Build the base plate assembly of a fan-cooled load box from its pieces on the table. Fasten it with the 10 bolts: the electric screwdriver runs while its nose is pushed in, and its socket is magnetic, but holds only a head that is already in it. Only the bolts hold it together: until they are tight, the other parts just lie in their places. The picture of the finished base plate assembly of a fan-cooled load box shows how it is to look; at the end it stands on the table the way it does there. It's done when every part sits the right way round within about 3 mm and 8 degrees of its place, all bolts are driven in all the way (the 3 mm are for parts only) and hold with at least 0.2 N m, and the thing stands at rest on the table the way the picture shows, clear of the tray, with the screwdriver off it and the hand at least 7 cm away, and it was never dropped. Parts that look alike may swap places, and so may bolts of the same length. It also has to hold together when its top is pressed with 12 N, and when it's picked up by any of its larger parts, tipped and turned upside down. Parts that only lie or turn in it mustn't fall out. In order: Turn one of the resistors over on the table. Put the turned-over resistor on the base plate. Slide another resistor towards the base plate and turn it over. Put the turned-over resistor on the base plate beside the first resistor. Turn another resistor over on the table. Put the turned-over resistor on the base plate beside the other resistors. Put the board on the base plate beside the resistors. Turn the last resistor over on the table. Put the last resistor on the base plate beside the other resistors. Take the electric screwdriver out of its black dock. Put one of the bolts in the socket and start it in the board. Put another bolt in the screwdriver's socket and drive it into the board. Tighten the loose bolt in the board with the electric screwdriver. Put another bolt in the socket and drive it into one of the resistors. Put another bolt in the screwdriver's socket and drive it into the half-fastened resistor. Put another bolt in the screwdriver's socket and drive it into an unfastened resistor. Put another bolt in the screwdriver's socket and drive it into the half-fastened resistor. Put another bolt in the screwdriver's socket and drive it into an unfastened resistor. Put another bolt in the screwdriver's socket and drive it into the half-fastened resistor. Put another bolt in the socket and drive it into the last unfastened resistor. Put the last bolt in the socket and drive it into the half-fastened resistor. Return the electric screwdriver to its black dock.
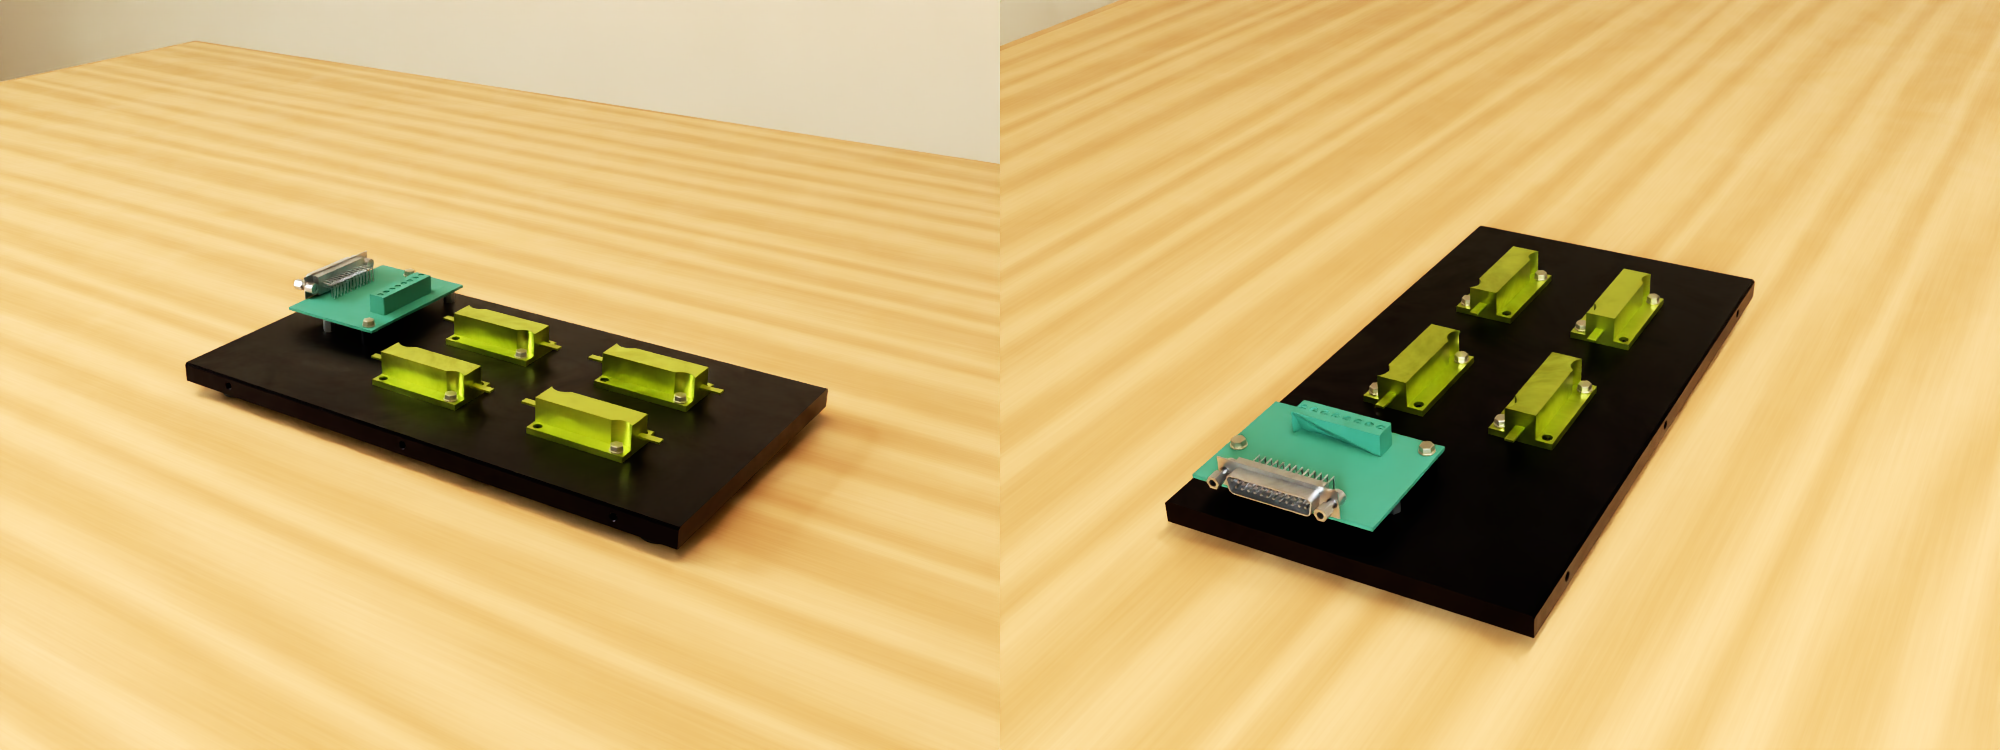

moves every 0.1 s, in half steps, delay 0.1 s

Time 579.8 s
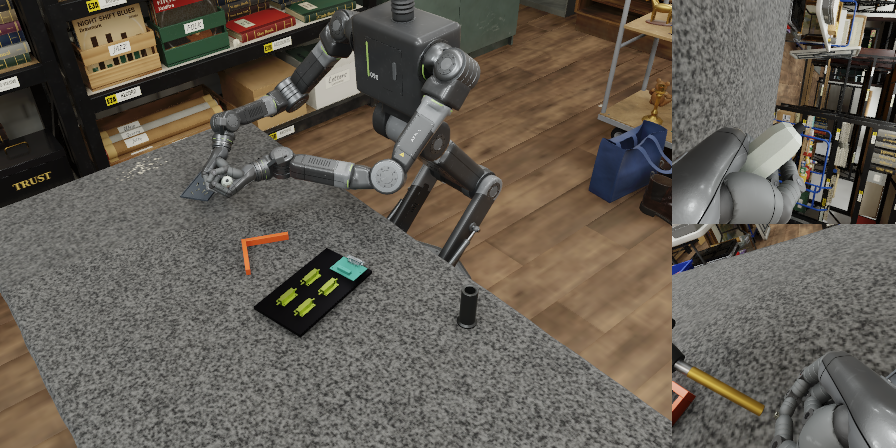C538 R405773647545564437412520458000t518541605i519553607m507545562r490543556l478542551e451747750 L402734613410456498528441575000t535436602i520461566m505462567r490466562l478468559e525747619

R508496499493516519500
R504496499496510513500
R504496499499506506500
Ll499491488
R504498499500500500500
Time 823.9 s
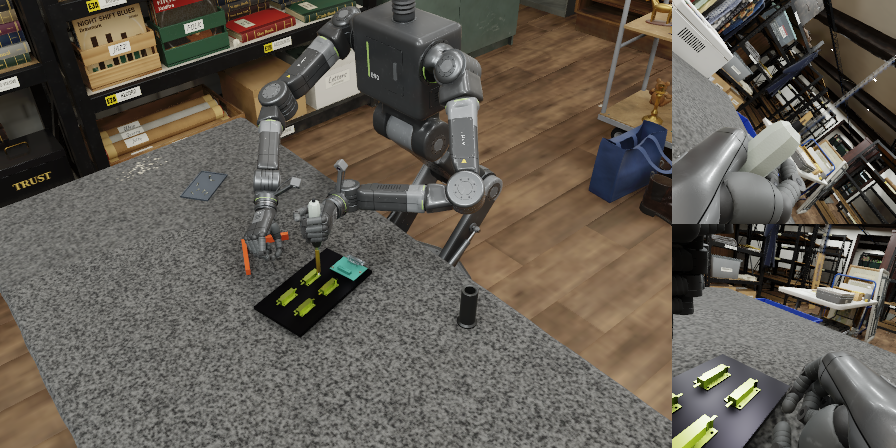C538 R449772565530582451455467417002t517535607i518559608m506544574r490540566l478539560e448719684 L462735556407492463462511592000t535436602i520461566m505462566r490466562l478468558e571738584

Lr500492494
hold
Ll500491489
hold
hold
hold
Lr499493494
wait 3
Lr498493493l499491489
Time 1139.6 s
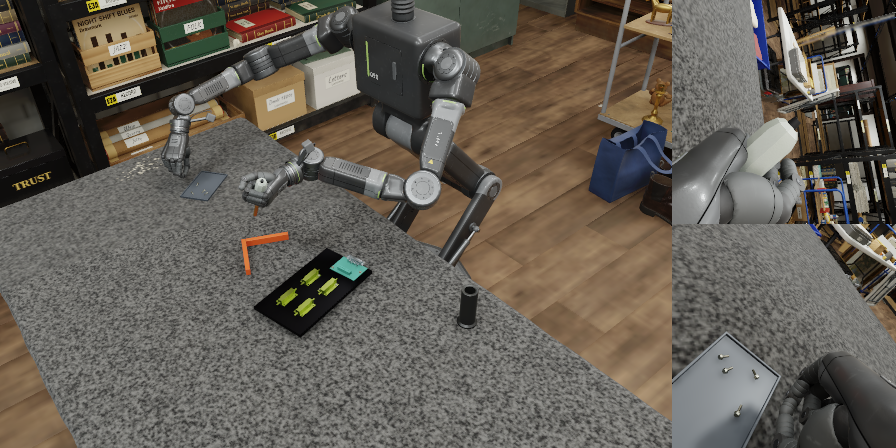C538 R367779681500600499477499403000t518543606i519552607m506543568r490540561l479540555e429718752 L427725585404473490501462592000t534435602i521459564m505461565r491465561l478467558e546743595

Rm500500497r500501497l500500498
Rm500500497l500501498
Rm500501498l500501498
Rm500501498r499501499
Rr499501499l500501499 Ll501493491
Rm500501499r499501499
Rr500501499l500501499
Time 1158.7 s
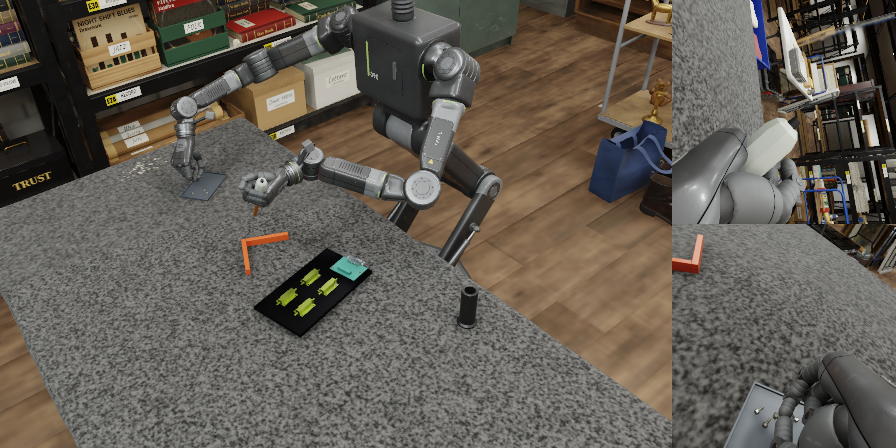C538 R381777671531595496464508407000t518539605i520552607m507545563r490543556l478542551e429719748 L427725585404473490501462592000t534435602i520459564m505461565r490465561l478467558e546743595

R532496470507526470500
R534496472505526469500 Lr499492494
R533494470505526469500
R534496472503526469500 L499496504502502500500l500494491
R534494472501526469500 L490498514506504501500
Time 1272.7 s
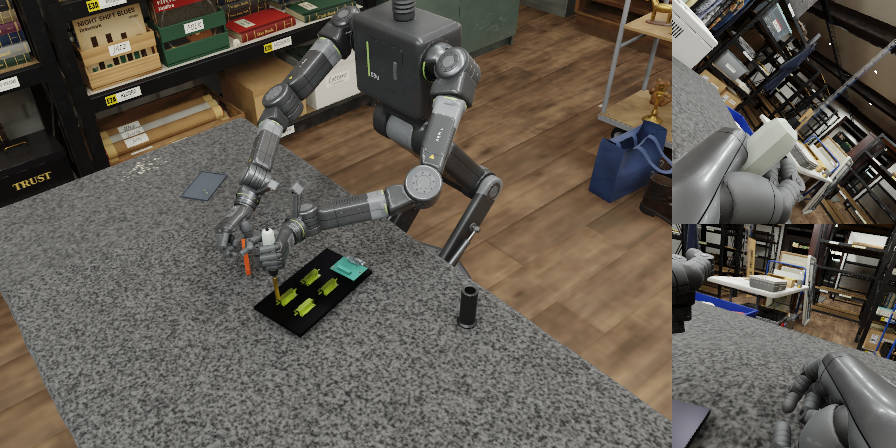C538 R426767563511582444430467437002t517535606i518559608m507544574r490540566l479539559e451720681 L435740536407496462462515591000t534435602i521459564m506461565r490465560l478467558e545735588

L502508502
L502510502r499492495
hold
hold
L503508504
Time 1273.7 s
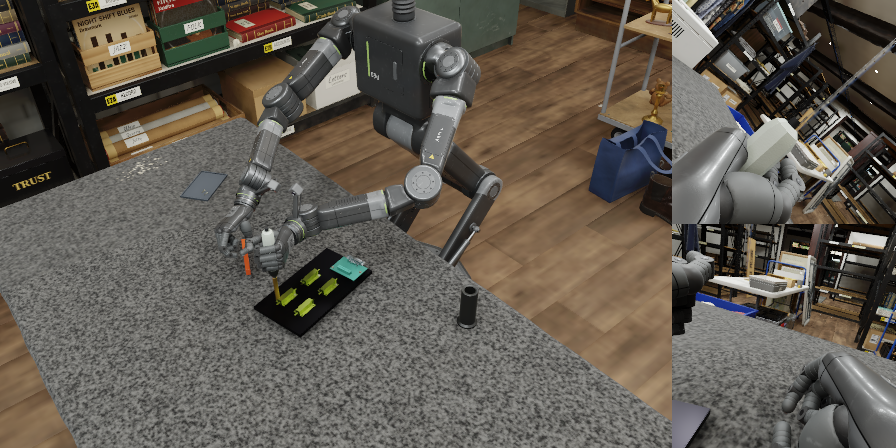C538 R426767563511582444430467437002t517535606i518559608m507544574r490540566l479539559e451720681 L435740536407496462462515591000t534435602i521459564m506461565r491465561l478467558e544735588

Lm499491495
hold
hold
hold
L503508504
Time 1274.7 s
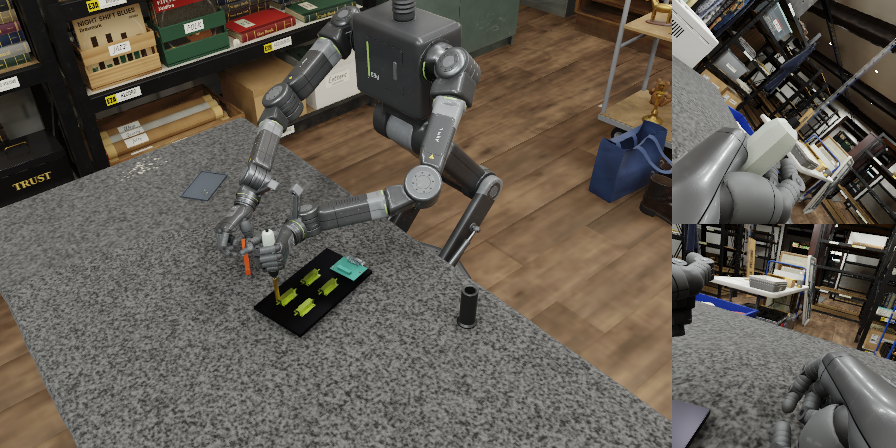C538 R426767563511582444430467437002t517535606i518559608m507544574r490540566l479539559e451720681 L435741536407496462462515591000t534435602i521459564m505461565r491465561l478467558e544735588

hold
hold
hold
L503510504
hold
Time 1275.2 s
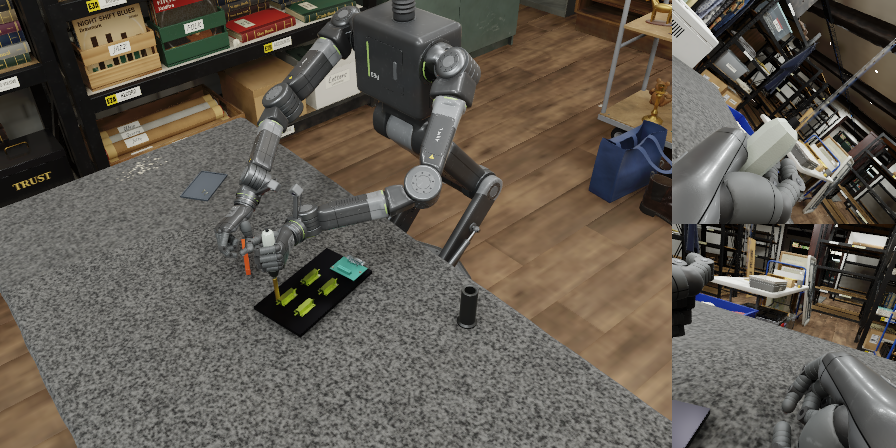C538 R426767563511582444430467437002t517535606i518559608m507544574r490540566l479539559e451720681 L435741536407496462462515591000t534435602i521459564m505461565r491465561l478467558e544735588

hold
L502508502
Lm500492495l499494492
L503508504i500494493
hold
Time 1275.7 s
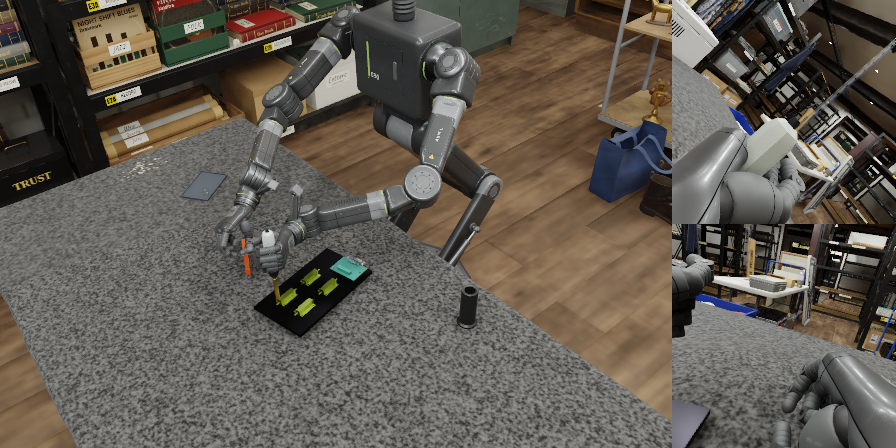C538 R426767563511582444430467437002t517535606i518559608m507544574r490540566l479539559e451720681 L435741536407497462462515591000t534435602i521459564m505461565r491465561l478467558e544735588

Lr498492494
hold
Ll500494491
hold
hold
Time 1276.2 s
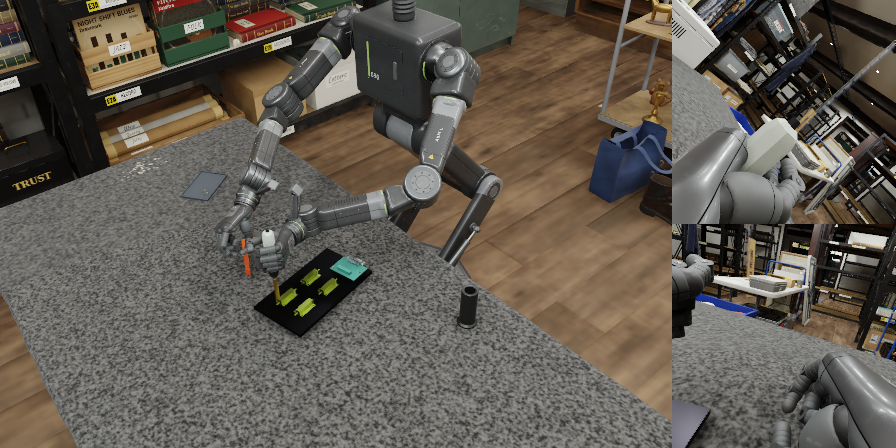C538 R426767563511582444430467437002t517535606i518559608m507544574r490540566l479539559e451720681 L435741536408497462462515591000t534435602i520459564m506461565r490465561l478467558e544736589

L503508504500502502500
hold
Lm499492495
hold
Ll501493491
hold
Lr499492495
hold
Ll500494491
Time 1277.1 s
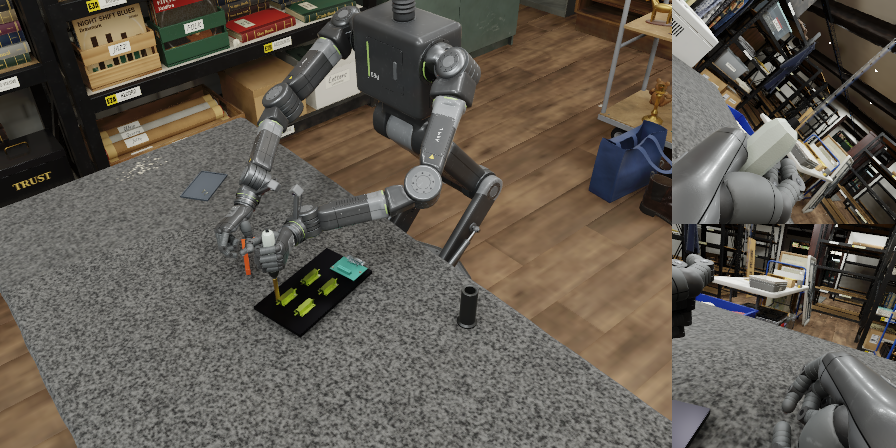C538 R426767563511582444430467437002t517535606i518559608m507544574r490540566l479539559e451720681 L435741536407496463463515592000t534435602i520459564m505461565r490465561l478467558e544736588

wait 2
L503504504
L503500504m500492495
L505494503
L505484503
L502470502r500492494
L500454502e502484486
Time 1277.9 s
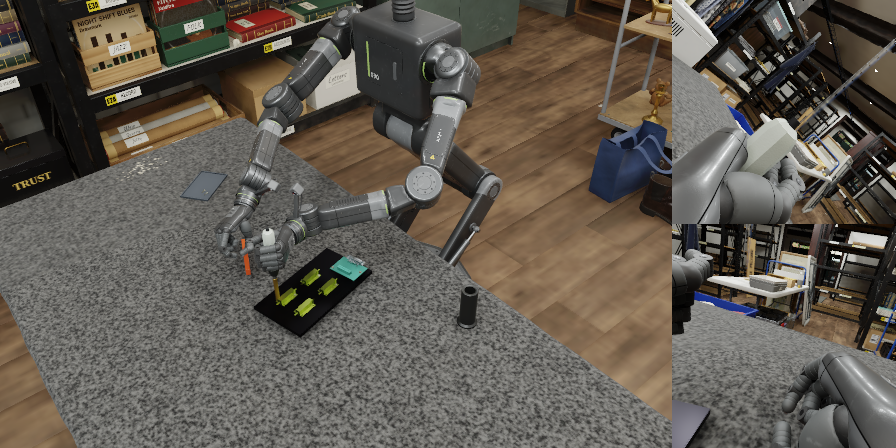C538 R426767563511582444430467437002t517535606i518559608m507544574r490540566l479539559e451720681 L436740536407496463463514592000t534435602i520459564m505461565r490465561l478467558e545736588

L501450504l500494492
L501466504
hold
hold
Lr498492495
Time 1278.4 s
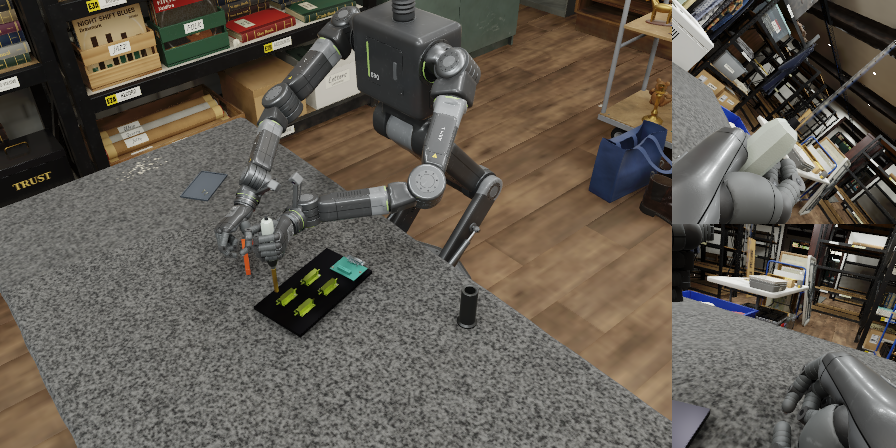C538 R426767563511582444430467437002t517535606i518559608m507544574r490540566l479539559e451720681 L436732536407495463463514592000t534435602i520459564m505461565r491465560l478467558e546733586

L501496504
hold
hold
Li501493494
hold
hold
Ll500493492
hold
hold
hold
hold
Lr500492494
hold
hold
Li500493493
hold
hold
Lr498492494
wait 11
Lr499492494
hold
hold
Li501494493
hold
hold
hold
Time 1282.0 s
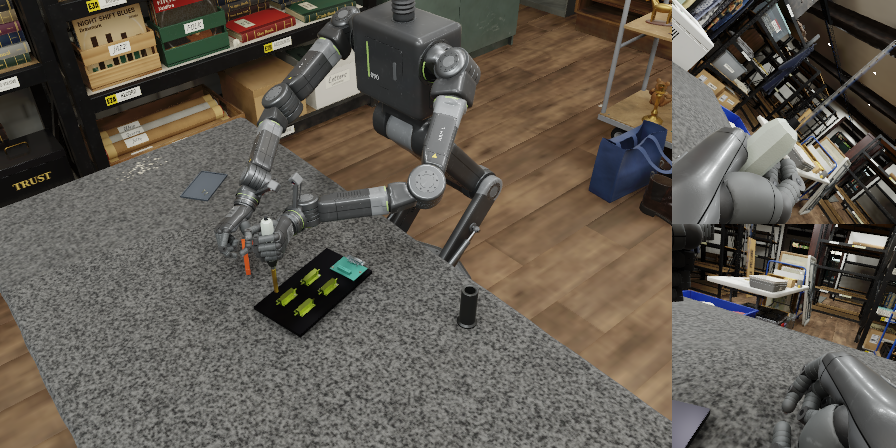C538 R426767563511582444430467437002t517535606i518559608m507544574r490540566l479539559e451720681 L436732536407495463463514592000t534435602i521459564m505461565r491465561l478467558e546733586

Lr500492495
hold
hold
Li500493493
hold
hold
Lr498492494
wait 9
R500498510 L499492508
R495498521502500500500 L497486517504502501500
R489500540504502501500 L491476534509506505500
R480504564509502503500e455504556 L484460551513510508500
R472508586512502502500 L479454570518514511500
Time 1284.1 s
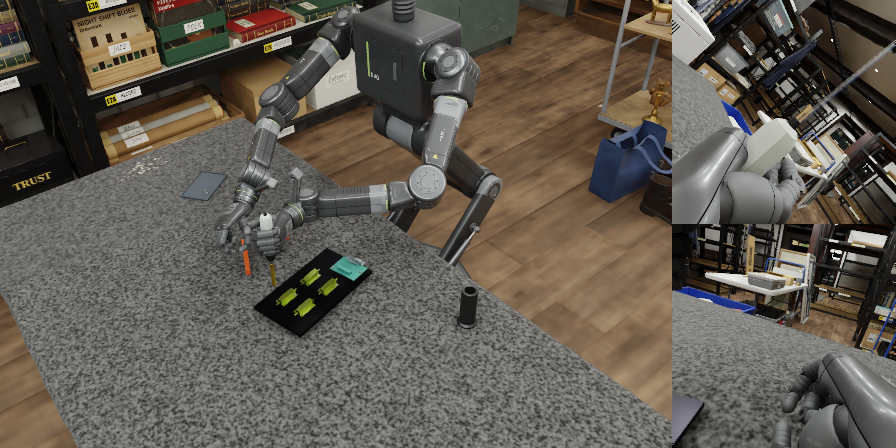C538 R424767567510583446429468437002t517535606i518559608m507544574r490540566l479539559e448721685 L434729540406494465465509593000t534435602i520459564m505461565r490465561l478467558e546733586

R464508599516502501500 L473458584523518514500i500493494e491504508
R463506604516502501500t500501500i500499500 L471474590525520516500
R459504606517502503500t500504498i500496498m500500499r500500498l500500499 L469484590527520518500r500492495
R459506606519500503500t501507497i501493497m500500497r500500497l500500497 L468494588527520518500m500492495e480516524
R459508606519502503500t501511495i502490495 L464500587528522520500
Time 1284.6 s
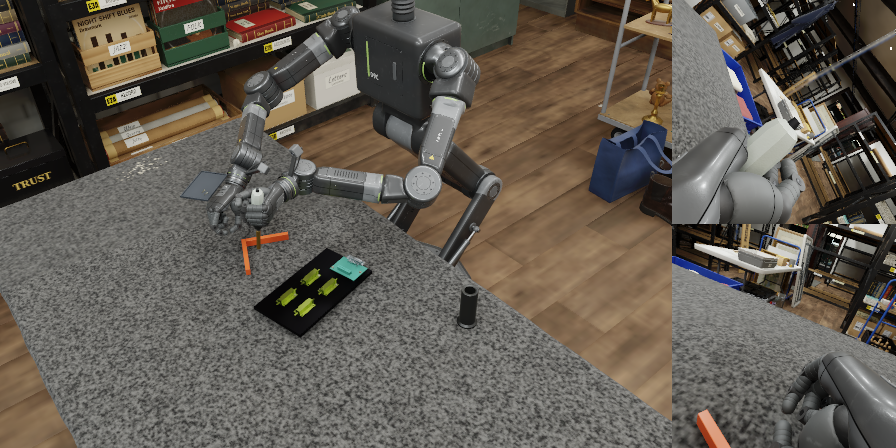C538 R414770593507590457429474435000t518537605i519557607m507544573r490540565l479539559e435721705 L427722561403487478480485597000t534435602i520459564m505461565r491465561l478467558e544736589

R460508600518502501500t501508496m500500497r500500497l501500497e467474570 L465506579525520518500
R459508596518502501500i501495498m500500497r500500497l501501497 L468508572523518514500l500494491
R457504592517502503500t500503499i500497500m500500497r500500497 L475508559518514511500i501494493r499492494
R459506592517502503500t499496503i499504503m500500502r500500502l499501504e482472560 L484504539512510508500e489504516
R459506594516502501500t500501503i500499503m500500506r500500505l499499505 L493502521507506505500
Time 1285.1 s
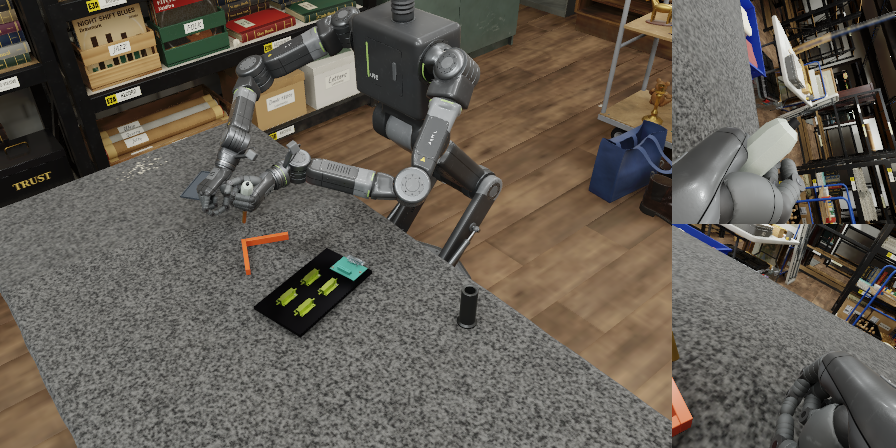C538 R403772618504596471428483433000t518541604i519552605m507544568r490540561l479540554e427716724 L419724579404476489498465594000t534435602i520459564m506461565r491465561l478467558e539741596

R460504598518502501500t500499501i500501501 Lr498492495
R462508602518502501500t501506497i501494497m500500501r500501501l501500500
R463508604517502503500t502513492i503487492m500500497r500500497l501500497
R459510606517502503500t503519487i504482488e498474563
R457510605518502501500t503519487m500500497r500500497l500500497 L502496500
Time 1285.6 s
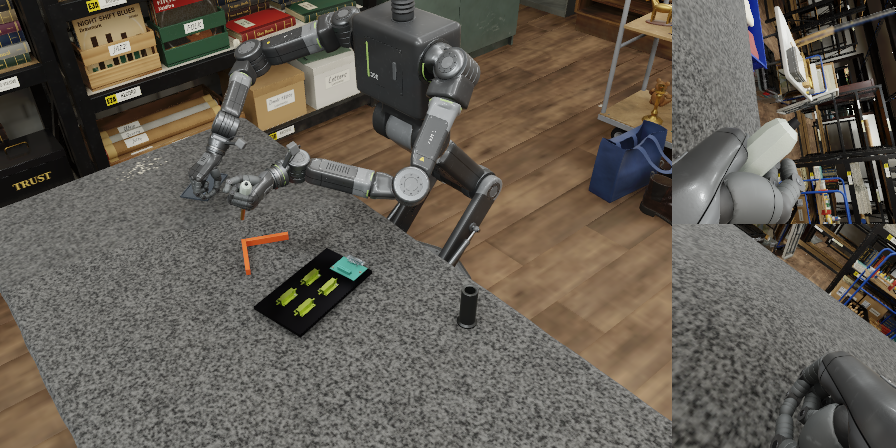C538 R392775644501599486427491433000t518541606i519552607m507543572r491540563l479539557e424709741 L418724581404475490500463593000t534435602i521459564m506461565r490465561l478467558e538741597

R457510596516502501500i504483488m500500497r500500497l500500498
R464512585516502501500m500500497l501501498
R476508565512502502500t503520486m500500497r499500497l501501498
R485504545509502503500i504483487m500500497r499500497l500501498
R496500523504500501500m500500497r500501497l500500498
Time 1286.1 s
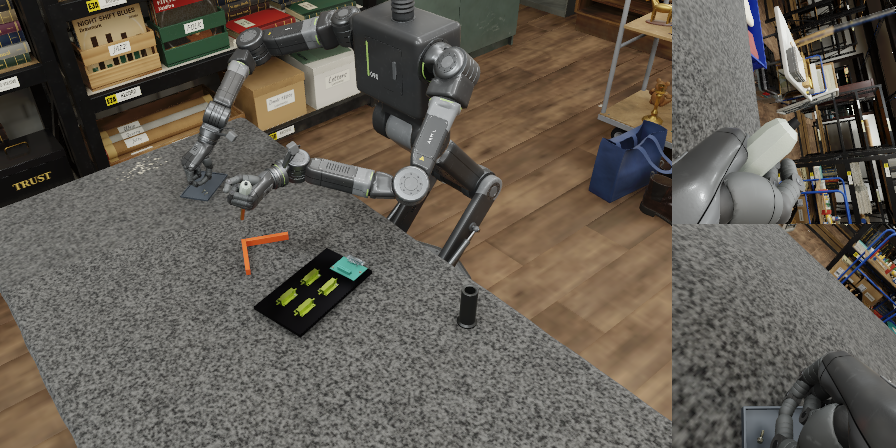C538 R383778665500600498426499433000t518542606i519551607m507544567r490540559l479540554e425705753 L418724581404475490500463593000t534435602i521459564m506461565r490465561l478467558e538741597

Rm500500497r500501498l500500498
Rl500501498
R502498500m500501498r499501499l500501499 Ll501493492
Rr500501499 Lr499492494
Rr500502499l500501500 Li500493493
hold
Ll500493492
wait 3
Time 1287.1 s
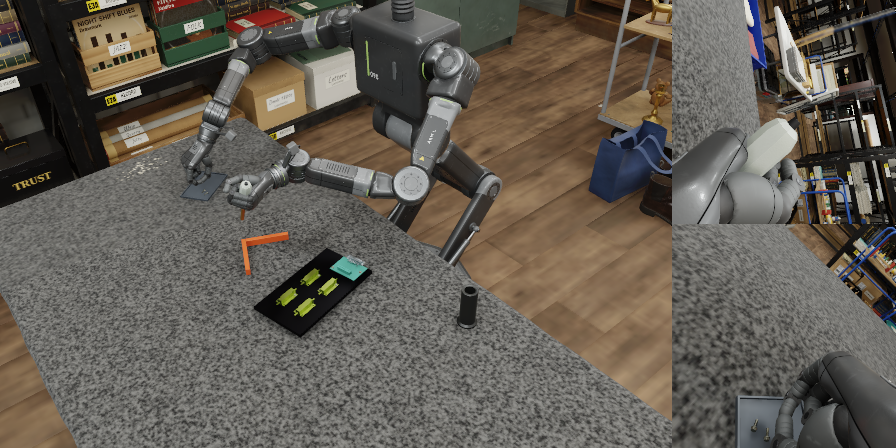C538 R382778667500600500426499433000t518542606i519551607m507545563r490543556l478542551e425704755 L418724581404475490500463593000t534435602i520459564m506461565r490465560l478467558e538741597

hold
hold
Ll499494492
hold
hold
hold
Lm499491495l500493492
hold
hold
hold
Lr500492495
Ll501493492
hold
hold
hold
Lr499492495l500494492
hold
Lm500492495
Lr498492494
Ll500494492
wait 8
Lm500492495
hold
Lr500492494
hold
R504500499
R507506495
R512514490502500500500 Li501494493
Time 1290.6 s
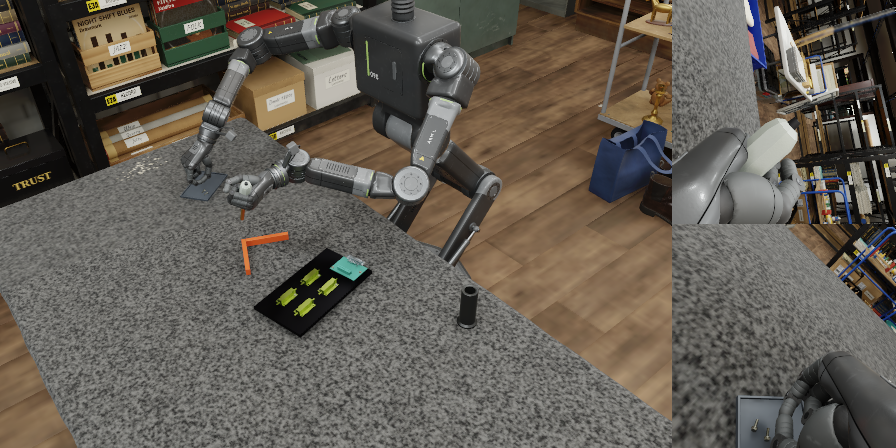C538 R382779667500600500426499433000t518542606i519551607m507545563r490543556l478542551e425704755 L418724581404475490500463593000t534435602i520459564m506461565r491465561l478467558e538741597

R519526483 Lr499492494
R521534480e498514476
R516532485
R509524492
R506514501 Lr498492495
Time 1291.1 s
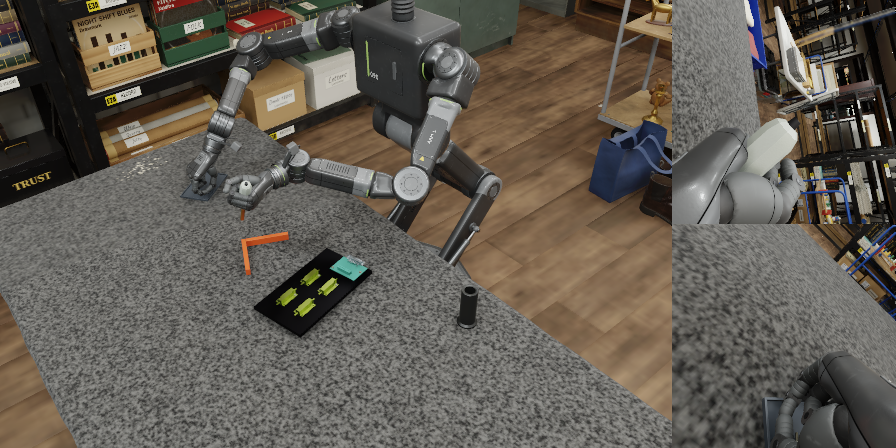C538 R386786664500600500426500433000t518542606i519551607m507545563r490543556l478542551e425707750 L418724581404475490500463593000t534435602i521459564m506461565r491465560l478467558e538741597

R502506502 Ll500494491
R500500502
R501500504500494500500
R501500506502480500500 Li500493494
R499500508502468500500
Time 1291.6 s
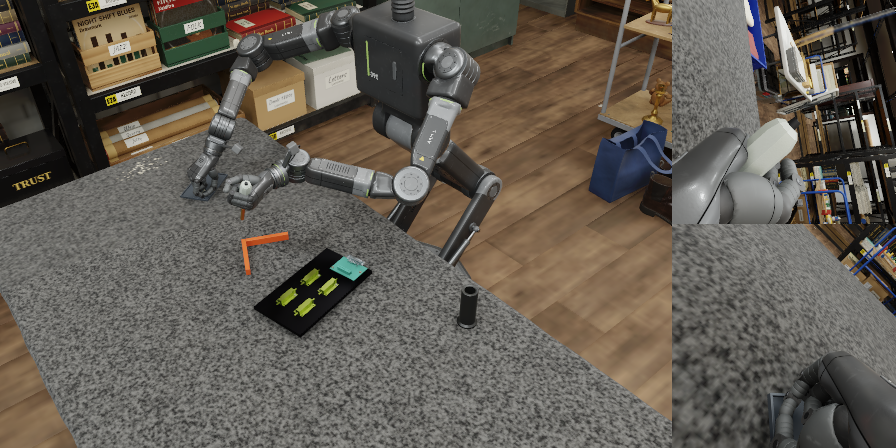C538 R386788664500600500428500431000t518542606i519551607m507545563r490543556l478542551e426709750 L418724581404475490500463593000t534435602i521459564m506461565r490465561l478467558e538741597

R499498506500462500500 Lr499492494
R497496507498460500500
R497494507498460500500
R497496507500460500500
R497496505500460502500
